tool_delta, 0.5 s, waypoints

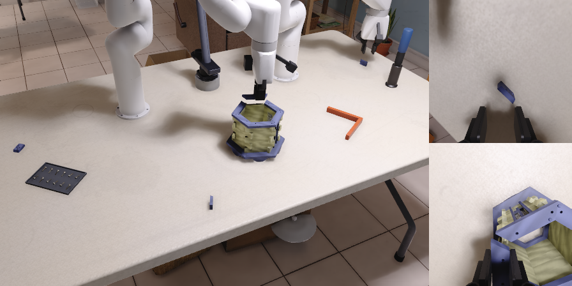R 145 643 1092, -1 100 0, 8 0 -100, 20. L 677 733 1616, -1 100 0, -100 -1 10, 33. Camera 1572, 0 62 79, 100 0 0

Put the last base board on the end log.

R500500512500501500490
